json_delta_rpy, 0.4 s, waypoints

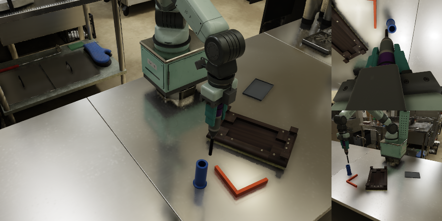R 509 -231 298, 1 -1 -100, 13 -99 1, 33. Camera 972 -709 882, -63 42 -65, 56 83 0

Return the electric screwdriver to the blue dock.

{"arm": {"position": {"x": -6.0, "y": -23.1, "z": -5.8}, "rotation": {"roll": -0.1, "pitch": -0.1, "yaw": -2.0}, "grip": 0.25}}
